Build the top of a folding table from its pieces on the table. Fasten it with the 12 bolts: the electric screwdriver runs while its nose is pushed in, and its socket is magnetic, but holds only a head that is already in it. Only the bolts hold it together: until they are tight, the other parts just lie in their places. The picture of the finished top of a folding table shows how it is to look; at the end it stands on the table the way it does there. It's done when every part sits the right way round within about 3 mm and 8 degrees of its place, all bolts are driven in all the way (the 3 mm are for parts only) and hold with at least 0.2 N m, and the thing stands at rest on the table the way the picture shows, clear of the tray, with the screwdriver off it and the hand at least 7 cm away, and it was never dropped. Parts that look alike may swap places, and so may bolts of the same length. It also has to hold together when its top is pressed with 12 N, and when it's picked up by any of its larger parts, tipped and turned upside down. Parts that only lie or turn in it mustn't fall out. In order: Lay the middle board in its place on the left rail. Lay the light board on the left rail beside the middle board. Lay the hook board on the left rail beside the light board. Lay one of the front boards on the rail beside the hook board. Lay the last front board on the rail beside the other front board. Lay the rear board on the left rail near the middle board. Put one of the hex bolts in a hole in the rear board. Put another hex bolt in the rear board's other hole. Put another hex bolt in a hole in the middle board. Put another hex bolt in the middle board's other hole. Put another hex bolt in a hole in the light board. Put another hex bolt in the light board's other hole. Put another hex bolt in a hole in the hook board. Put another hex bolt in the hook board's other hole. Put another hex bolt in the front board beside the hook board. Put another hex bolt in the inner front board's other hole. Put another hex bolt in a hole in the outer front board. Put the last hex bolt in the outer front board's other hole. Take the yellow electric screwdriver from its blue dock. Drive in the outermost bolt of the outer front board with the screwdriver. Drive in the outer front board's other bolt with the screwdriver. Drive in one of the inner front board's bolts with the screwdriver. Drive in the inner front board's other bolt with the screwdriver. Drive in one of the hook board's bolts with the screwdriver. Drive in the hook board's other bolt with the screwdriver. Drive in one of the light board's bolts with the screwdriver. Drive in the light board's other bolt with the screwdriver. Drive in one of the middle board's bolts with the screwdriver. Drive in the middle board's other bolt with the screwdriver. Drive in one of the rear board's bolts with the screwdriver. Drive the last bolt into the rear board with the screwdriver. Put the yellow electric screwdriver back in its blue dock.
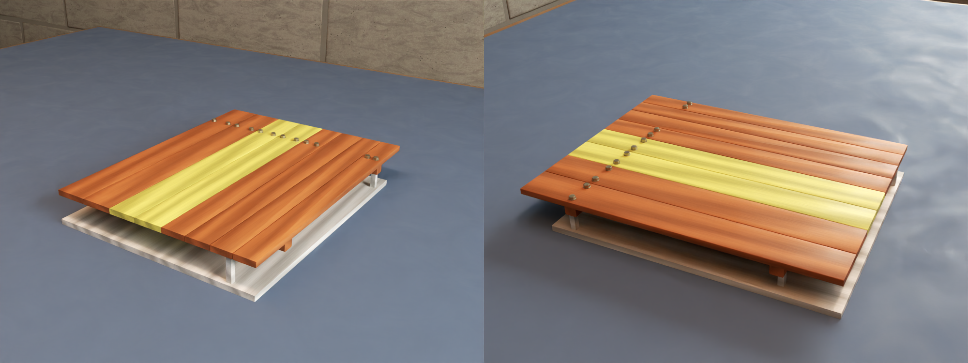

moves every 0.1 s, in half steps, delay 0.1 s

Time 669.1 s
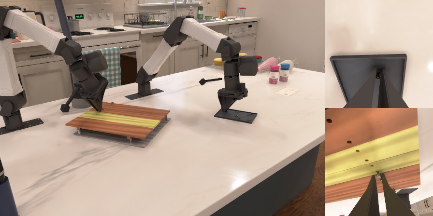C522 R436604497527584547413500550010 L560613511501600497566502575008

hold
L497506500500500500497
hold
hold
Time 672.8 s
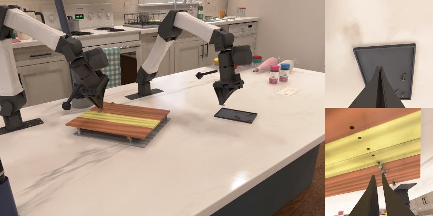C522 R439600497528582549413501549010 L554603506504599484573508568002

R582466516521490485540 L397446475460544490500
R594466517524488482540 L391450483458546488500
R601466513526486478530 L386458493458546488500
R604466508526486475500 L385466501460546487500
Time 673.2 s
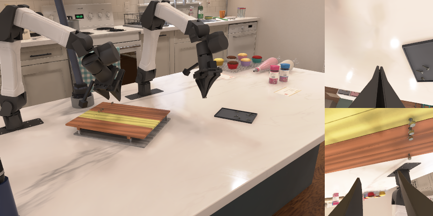C522 R456592501532570564409504542069 L533591500503588452592517536002

R603466504528486474500 L383476514459546486500
R602468502526486472500 L381488521459548486500
R593474504523486472500 L382500528460548484500
R582482509520488475500 L387510531462546483500
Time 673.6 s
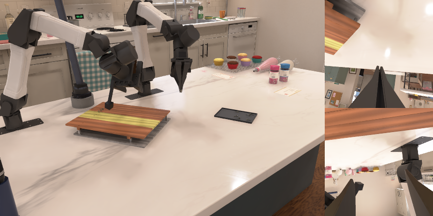C522 R474586502536553577407511535070 L514587501494573432599513505002

R563492517515490484500 L399516536464540483500
R542500522509494489500 L417516535470534486500
R525506513 L440514528478526490500
R512508511 L462510517488516495500
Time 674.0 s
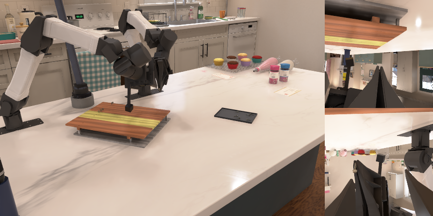C522 R486584505536540584407519531070 L494590507480555419597499475002

R505508509 L479506510493508498500
hold
R500508503500500503500
hold
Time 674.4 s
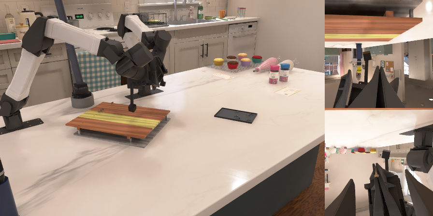C522 R488583506537539584407521531070 L490591509476551417595494469002

hold
R500508503
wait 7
R501508504
R504506505500500500500
R508504506
R511506509499500498500
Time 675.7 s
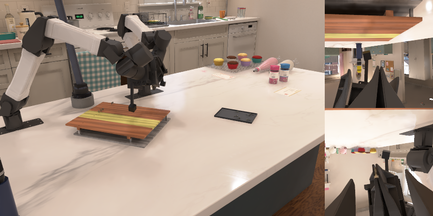C522 R488583507537539584407521531070 L490591509476551417595494468002

R510506512
R511504509
hold
hold
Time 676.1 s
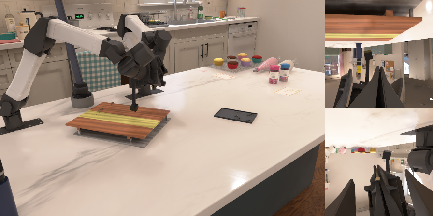C522 R490584509537539584407521531070 L490591509476551417595494468002

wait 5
R504504502
hold
hold
R502504496498500501500
R501504492496498501500
R500502494496498501500
R500502494496500501500
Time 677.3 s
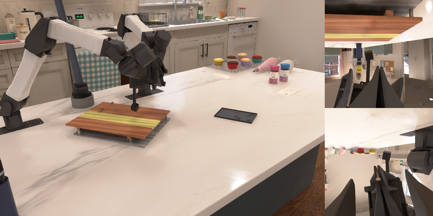C522 R490584508536541584407522530070 L490591509476551417595494468002

R500502494
hold
R502504496
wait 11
R502500499500500500500
R500498500500500500460
R502500496500500500460
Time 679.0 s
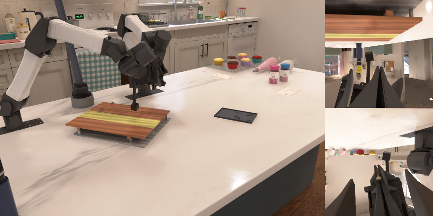C522 R489583508536541584407522529070 L490591509476551417595494468002

R502500496500500500460
R500500497500500500460
hold
hold
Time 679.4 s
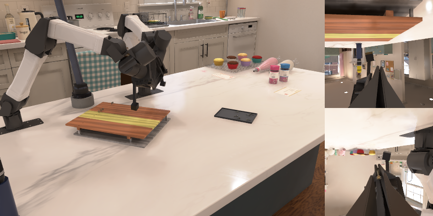C522 R489583507536541584407522529006 L490591509476551417595494469002

hold
R500500500
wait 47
L497502503500502500514
L497502503500502500510
hold
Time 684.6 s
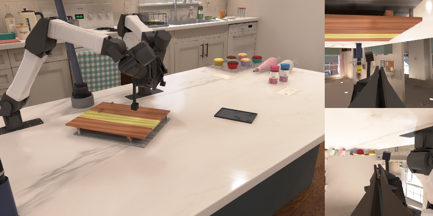C522 R489583508536541584407522529006 L490591510476551417595494469013

hold
R500498497 L497500503
R498492494 L502494506500500500500
R491486489498502501500 L509486508501498502500
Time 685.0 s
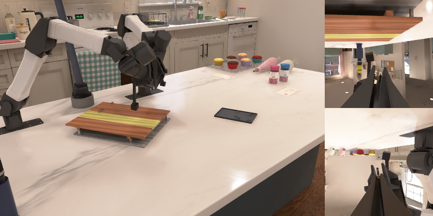C522 R489583507536542584407522529006 L490591510476551417595494468012

R478492484495508510500 L524478503504494502500
R462496483490514516500 L542474493508490503500
R440502486484522527500 L564472482515486503500
R426508485480530535500 L583472471520482504510
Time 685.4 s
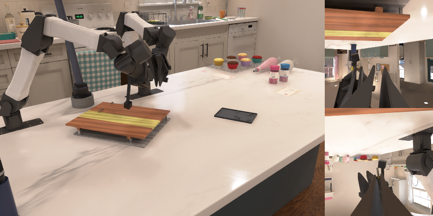C522 R482583504537551578408513536006 L498586509480556419597498475012

R415512484477536538500 L595478460522480505500
R406518483476540539500 L601488458522480505500
R397522478474546538500 L607500458524478503500
R394524475475548535500 L609512461524478503500
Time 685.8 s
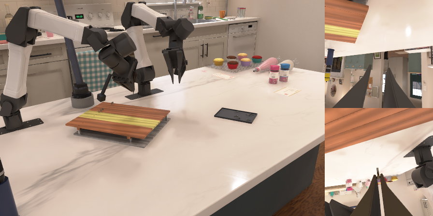C522 R468586501540569560417500556006 L514582502488566426599504487022

R391524472475548532500 L609522467525480505500
R392524469475548529500 L614532473527480503500
R399526468477544522500 L611542481527480503500
R411530471479540518500 L606552488526480506500
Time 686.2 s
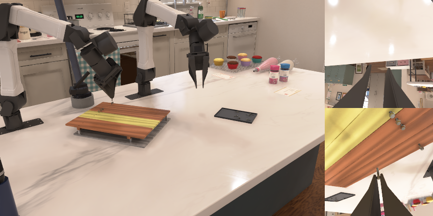C522 R448591495540585533440497580006 L535586496496577437600507502022

R431530478485530513500 L601560495526480506500
R454528487489520509500 L599568502525480505500
R474524494494512505500 L596576507525482505500
R487518498 L584576512524484506500
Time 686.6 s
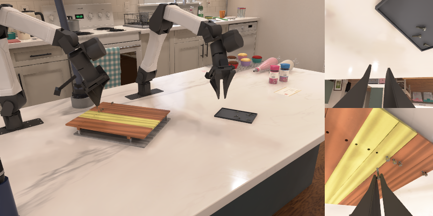C522 R435597491537591517456501590006 L555598495500587451598509517022

R494510500498502501500 L566566512520486504500
L547550512514490501500
L531534508508494501500
L520524504506496500500
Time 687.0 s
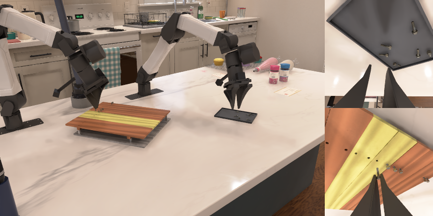C522 R434599491536592516457501590006 L567609497501593462596509526022

L511516504
hold
hold
L498512507503498503500
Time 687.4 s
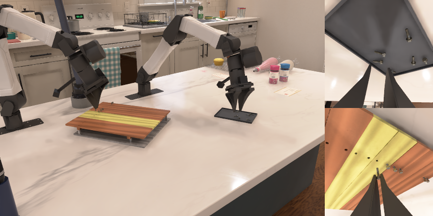C522 R434599491537592516457501590006 L569609496503593462596508526022

hold
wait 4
L494516508
hold
hold
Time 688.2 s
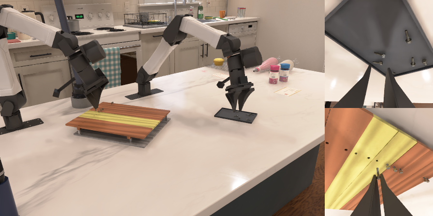C522 R434599491537592516457501590006 L569610496502593462596508526022

hold
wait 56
R500502500500500500500 L498508504501500502500
R500506500 L498510501500502503500
R500510503501500502500 L498516501500506503500
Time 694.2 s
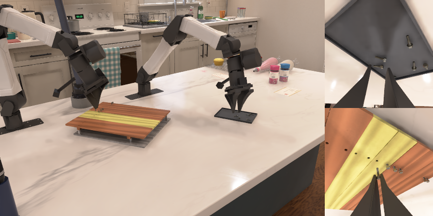C522 R434599491537592517458501591006 L568611497501593463596509526022

R498514504 L498522501500508503500
R497518505501500504500 L497524503500508503500
R496518501501500504500 L498526501
R498516501 L500522503501502502500
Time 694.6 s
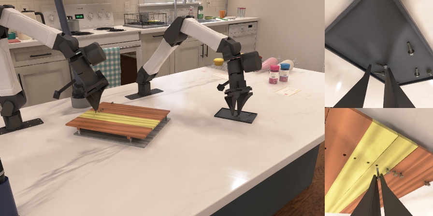C522 R434601491535592517458500591006 L568614497498593463597510522022

L500518503503502503500
R500506500
R502504496
R503502497500500500500
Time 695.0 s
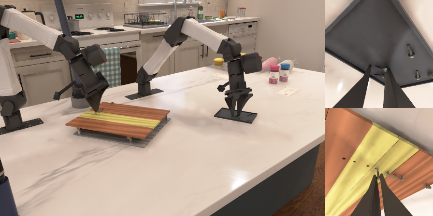C522 R434602491535592517458499591006 L568614497498593463597511521022

R504502502
R503502503499500498500
R498498501
R496498501
R493498498
R495500497501500502500
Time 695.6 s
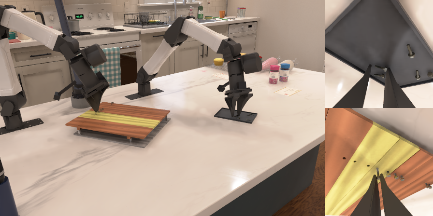C522 R434602491535592517458500591006 L568614497498593463597511521022

R500502497
R503504497
R504504499498500501500
R504502502500500497500
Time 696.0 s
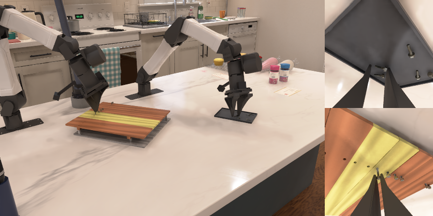C522 R434602491535592517458499591006 L568614497498593463597511521022

R502500499504500489500
R499500498506502482500
R497500500509502479500
R498500501509500479500
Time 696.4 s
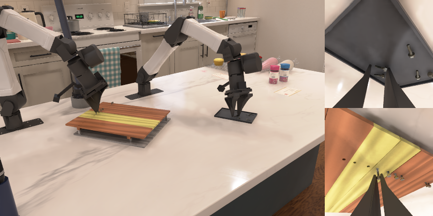C522 R434602491541589519458500591006 L568614497498593463597511521022

R497502500509500479500
R497504500505500485500
R497510500
R497512500
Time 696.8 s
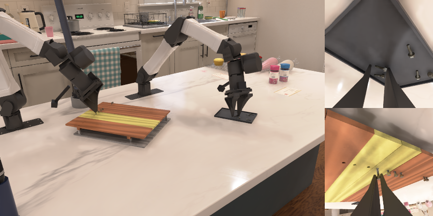C522 R434603491552582523459501591006 L568614497498593463597511521022

R496508498501500502500
hold
hold
hold
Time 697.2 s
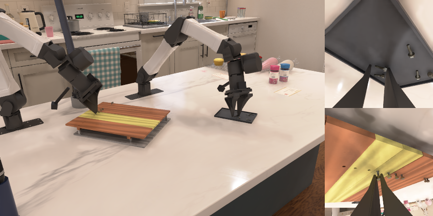C522 R434604491553582523459501591006 L568614497498593463597511521022

hold
hold
hold
hold
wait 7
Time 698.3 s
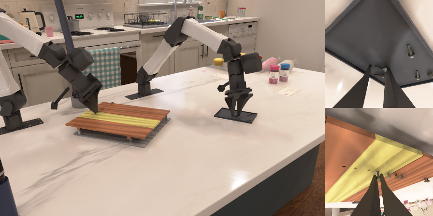C522 R434604491553582523459501591006 L568614497498593463597511521022

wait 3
R500500500500500500500 L497514503
R500498500502500499514 L495510504501500502497
R500498497502500499504
L497512505503500503497
